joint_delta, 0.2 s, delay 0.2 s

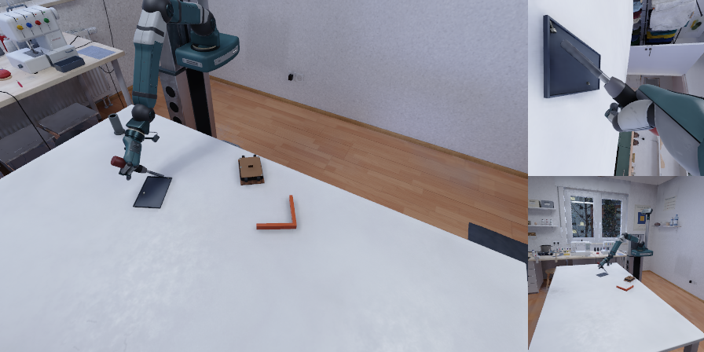R joints 78 62 85 -26 -55, 189 -717 71, -38 -61 -70, 79 -60 9, 0, tips 35 65 102, 20 40 64, 6 40 63. Torso joints 641. Base. Camera 942 -1101 780, -31 63 -71, 89 46 2

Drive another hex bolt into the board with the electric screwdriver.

R512516451622589500t500501500i502510495m500505495 B500500500
